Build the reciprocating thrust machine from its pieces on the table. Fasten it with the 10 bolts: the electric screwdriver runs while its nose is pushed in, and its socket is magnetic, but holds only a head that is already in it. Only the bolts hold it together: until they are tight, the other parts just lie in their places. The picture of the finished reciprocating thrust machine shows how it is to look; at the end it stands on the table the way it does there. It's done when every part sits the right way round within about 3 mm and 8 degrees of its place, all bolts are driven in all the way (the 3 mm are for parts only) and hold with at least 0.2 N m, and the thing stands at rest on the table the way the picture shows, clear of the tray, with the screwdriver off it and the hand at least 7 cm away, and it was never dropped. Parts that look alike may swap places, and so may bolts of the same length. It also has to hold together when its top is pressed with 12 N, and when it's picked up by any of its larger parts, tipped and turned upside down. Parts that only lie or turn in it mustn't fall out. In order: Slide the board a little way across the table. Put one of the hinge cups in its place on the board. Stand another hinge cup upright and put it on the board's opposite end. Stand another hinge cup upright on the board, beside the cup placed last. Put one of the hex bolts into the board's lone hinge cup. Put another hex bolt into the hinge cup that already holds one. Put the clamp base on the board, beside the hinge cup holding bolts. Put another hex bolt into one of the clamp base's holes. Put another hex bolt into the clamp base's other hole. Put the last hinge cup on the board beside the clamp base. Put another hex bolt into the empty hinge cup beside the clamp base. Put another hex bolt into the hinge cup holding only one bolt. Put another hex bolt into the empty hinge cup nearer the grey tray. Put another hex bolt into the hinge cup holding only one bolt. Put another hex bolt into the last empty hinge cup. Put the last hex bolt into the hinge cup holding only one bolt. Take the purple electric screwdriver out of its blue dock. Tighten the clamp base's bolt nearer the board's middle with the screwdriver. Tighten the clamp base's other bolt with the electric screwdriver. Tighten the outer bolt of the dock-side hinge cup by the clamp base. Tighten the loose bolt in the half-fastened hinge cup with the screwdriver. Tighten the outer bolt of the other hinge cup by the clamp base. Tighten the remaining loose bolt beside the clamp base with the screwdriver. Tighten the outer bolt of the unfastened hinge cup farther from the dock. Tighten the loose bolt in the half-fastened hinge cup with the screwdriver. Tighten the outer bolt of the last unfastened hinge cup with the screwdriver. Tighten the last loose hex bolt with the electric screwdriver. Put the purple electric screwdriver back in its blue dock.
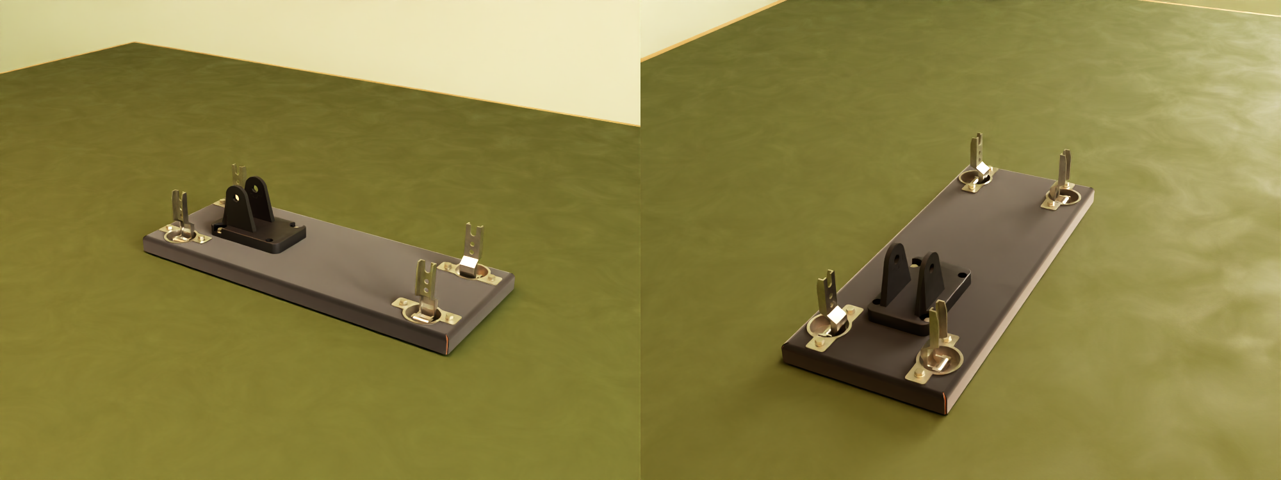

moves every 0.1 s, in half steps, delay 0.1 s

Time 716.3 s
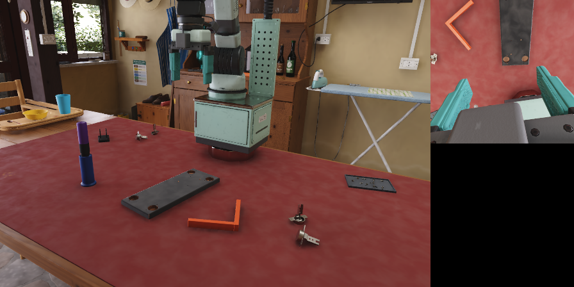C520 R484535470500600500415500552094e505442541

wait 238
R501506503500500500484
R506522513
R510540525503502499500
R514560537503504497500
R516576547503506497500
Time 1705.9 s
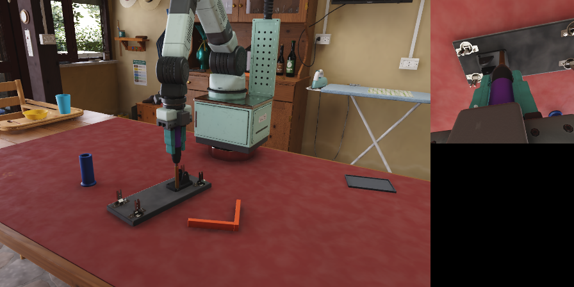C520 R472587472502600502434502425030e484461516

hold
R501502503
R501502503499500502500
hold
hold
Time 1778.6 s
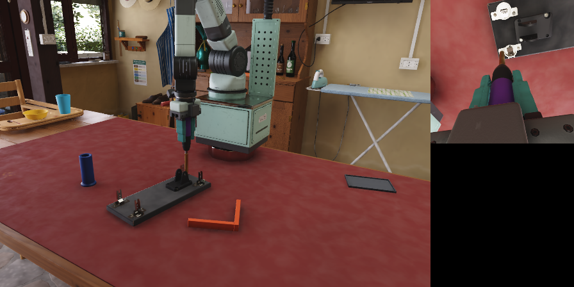C520 R478588502501600500435501424030e481453531

hold
R501504498
hold
R500506500
hold
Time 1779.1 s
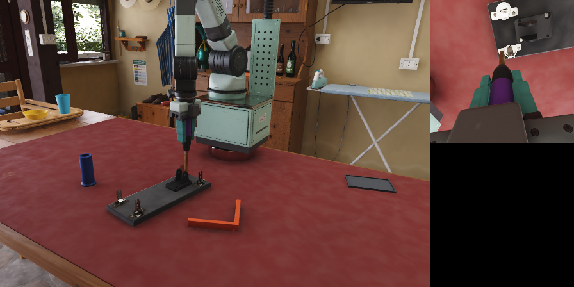C520 R478588502500600501435501424030e481453530

R500504500
hold
hold
hold
R500506500
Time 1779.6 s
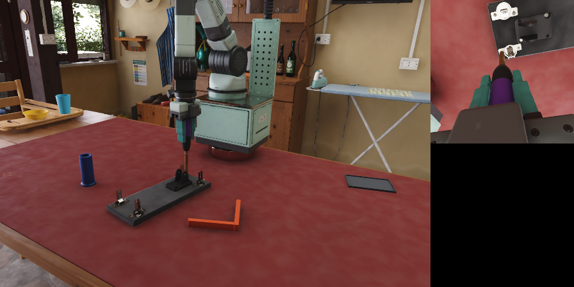C520 R478588502500600501435501424030e481453530

hold
hold
hold
hold
hold
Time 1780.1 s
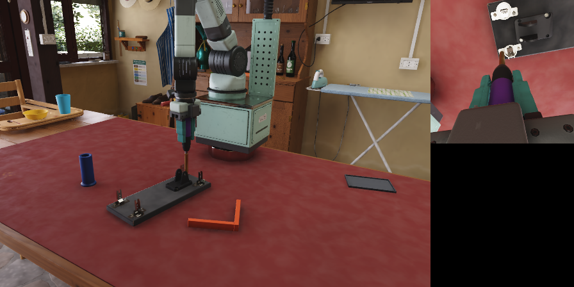C520 R478588502501600501435501424030e481453530

hold
hold
hold
hold
hold
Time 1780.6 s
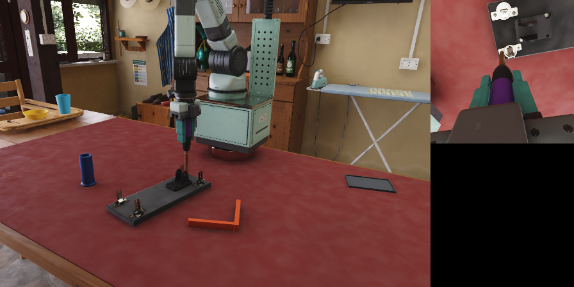C520 R478588502501600501435501424030e481453530

hold
hold
hold
hold
hold
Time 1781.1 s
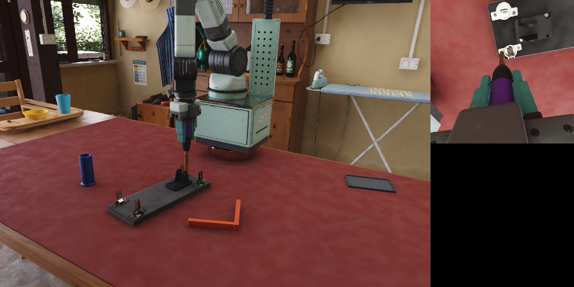C520 R478588502501600501435501424030e481453530

hold
R500500500
R500496500
R502494501
R503494499
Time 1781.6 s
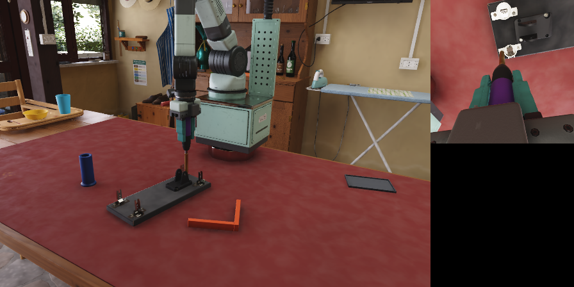C520 R478588502501600500434501424030e481453531

R503494497
R501498496
hold
R500502500
R500504500
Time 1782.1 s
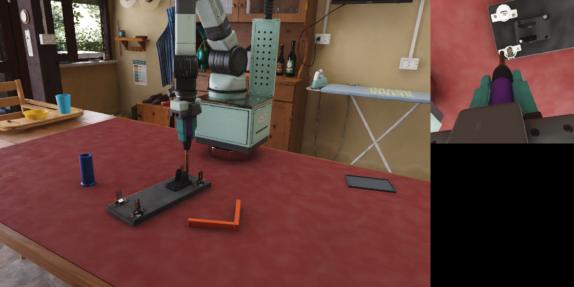C520 R478587501501600500434500424030e481452531

hold
hold
hold
hold
hold
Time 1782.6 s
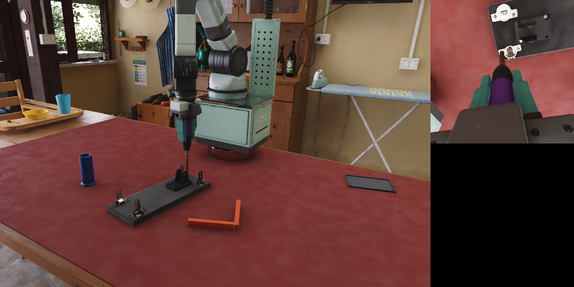C520 R478587501501600500435501424030e481453531

hold
hold
hold
hold
R500500500
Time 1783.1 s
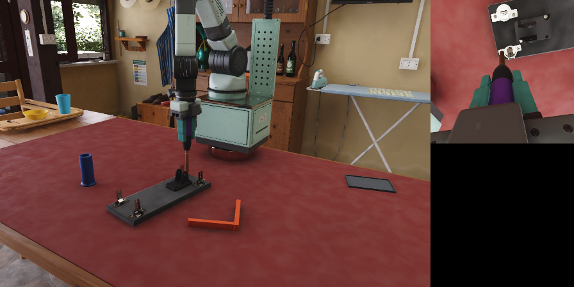C520 R478587501501600500435501424030e481453531

R503498499
R503496499
R500494500
R500496500
hold
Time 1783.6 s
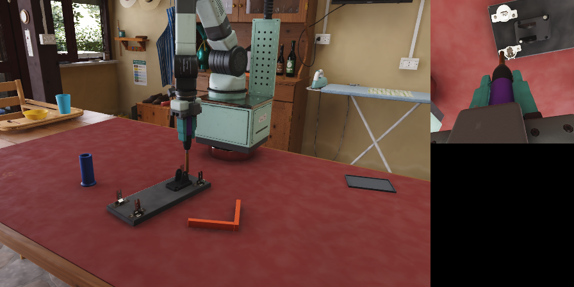C520 R478587501501600500434500424030e482452531

R500500500
R500502500
R500504500
hold
hold
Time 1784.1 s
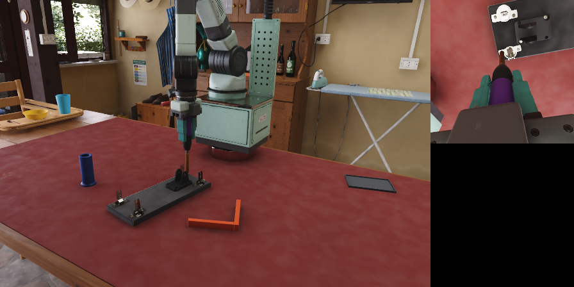C520 R478587501501600500435500424030e482453531

hold
hold
hold
hold
hold
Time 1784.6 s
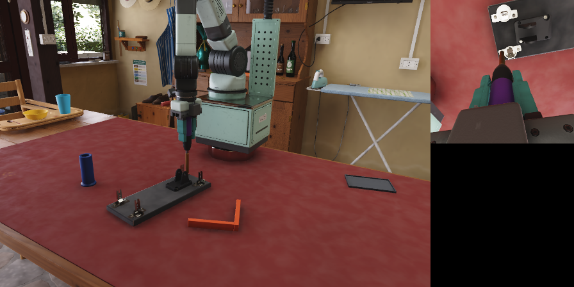C520 R478587501500600500435500424030e482453531

hold
hold
R500498500
R501496498
R500496500
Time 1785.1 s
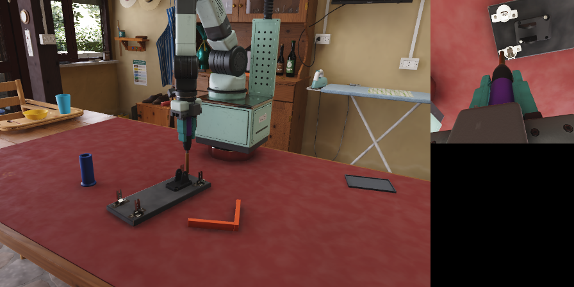C520 R478587501501600500434500424030e482453531

R499496502
R499498504
hold
R497502501
R498504499
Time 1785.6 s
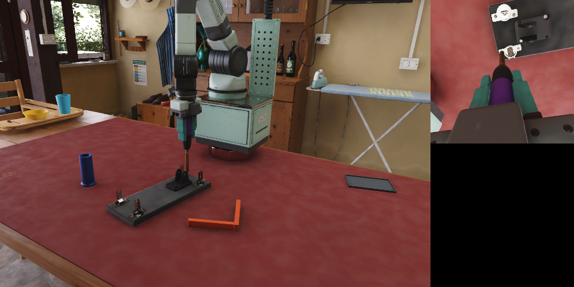C520 R478587502501600500434500424030e481452532

hold
hold
hold
hold
hold
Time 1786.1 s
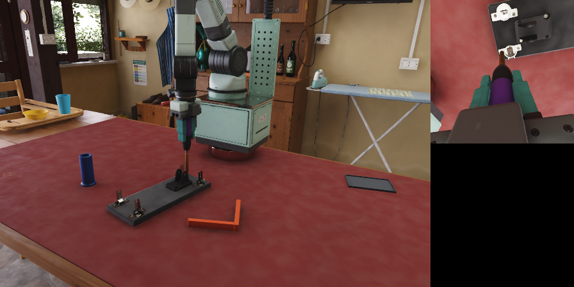C520 R478587502501600500435501424030e481453531

hold
hold
hold
hold
hold
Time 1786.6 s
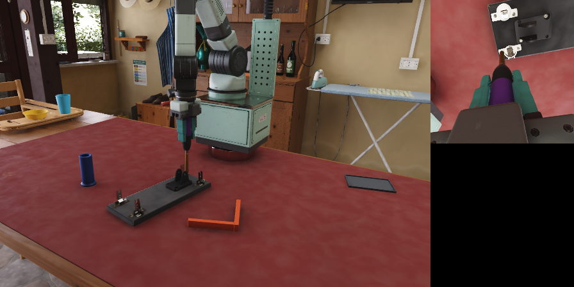C520 R478587502501600500435501424030e481453531

R500502500
R500504500
hold
hold
R500504500
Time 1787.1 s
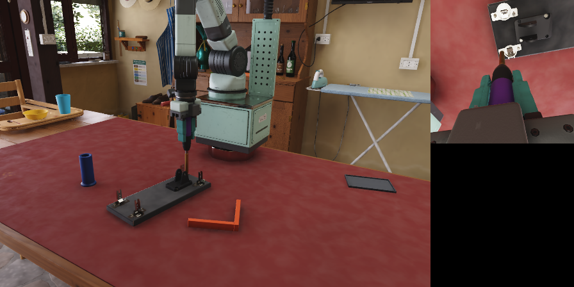C520 R478588502500600501435501424030e481453531

R500506500
hold
hold
R503504499498500499500
hold
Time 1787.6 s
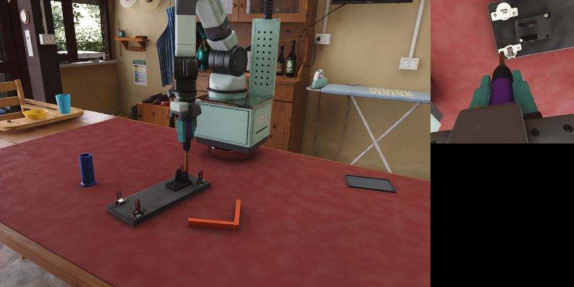C520 R478588502500600501435501424030e482453530

hold
R501506498
hold
hold
hold
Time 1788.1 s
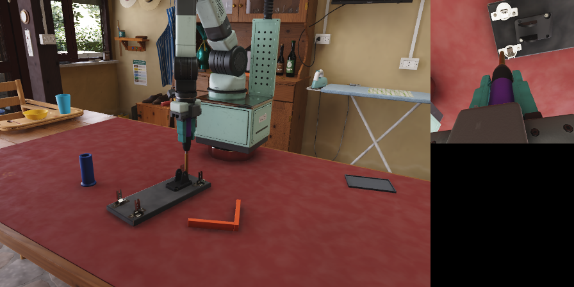C520 R478588502500600501435501424030e482453530

hold
hold
hold
hold
R501506498
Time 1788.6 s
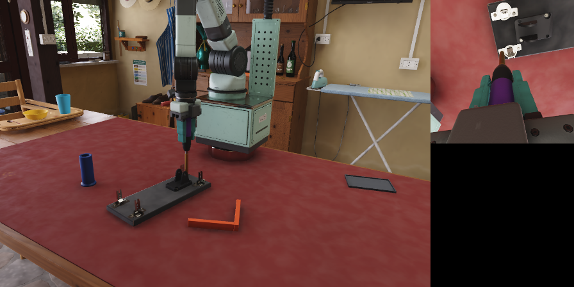C520 R478588502500600501435501424030e482453530

hold
hold
hold
hold
hold
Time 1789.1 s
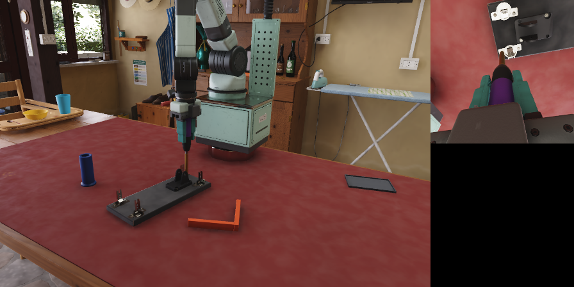C520 R478588502500600501435501424030e482453530

hold
hold
hold
hold
hold
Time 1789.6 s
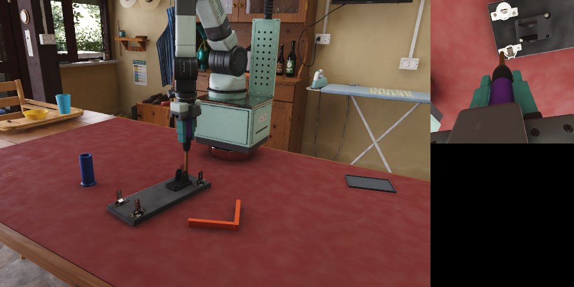C520 R478588502500600501435501424030e482453530

hold
R503502499
R502498501
R502494501496500499500
hold
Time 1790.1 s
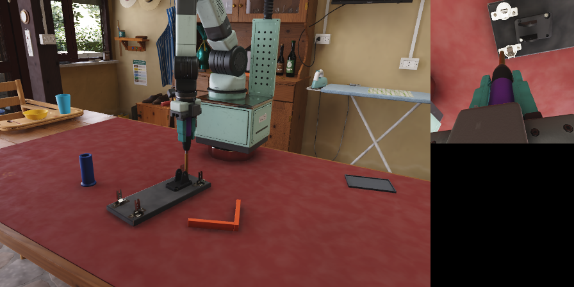C520 R478588502500600500435500424030e482453530

R501496498
hold
R501498498
R501502498
R500504500
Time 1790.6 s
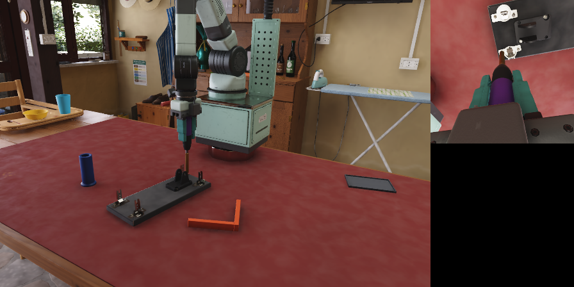C520 R478587501501600499435500424030e482452531

hold
hold
hold
hold
hold
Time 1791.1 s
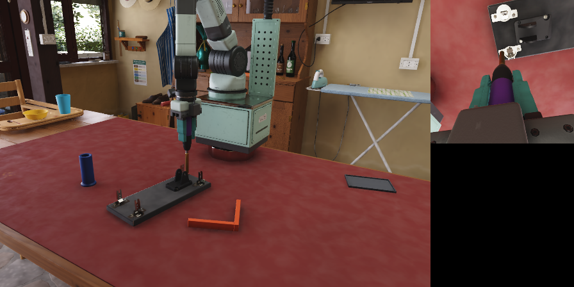C520 R478587502500600500435500424030e482452531

hold
hold
hold
hold
hold
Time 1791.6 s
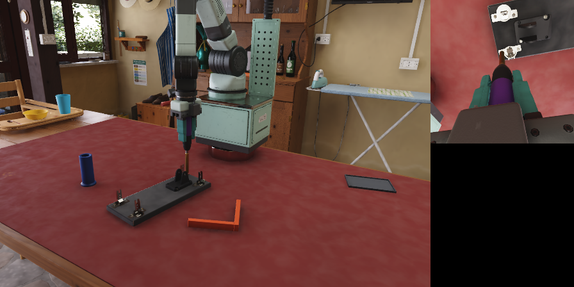C520 R478587502500600500435500424030e482452531

R501500498
R501498496
R503498499
hold
hold
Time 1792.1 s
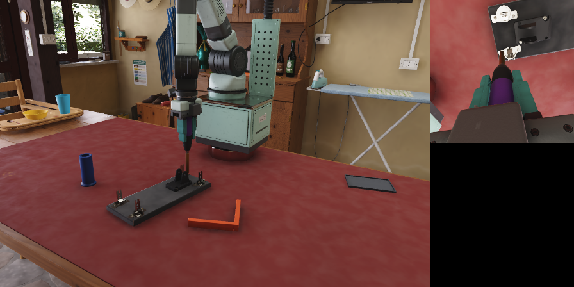C520 R478587501501600499435500424030e482452531

hold
R500502500
R500504500
hold
hold
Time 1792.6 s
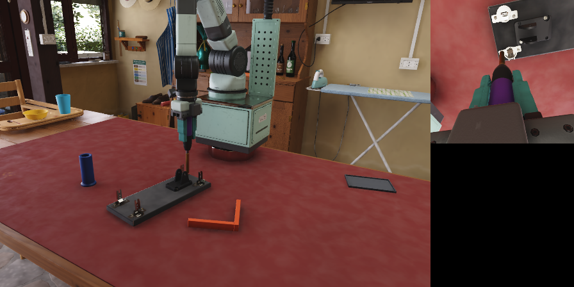C520 R479587501500600500435500424030e482452531

hold
hold
hold
hold
hold
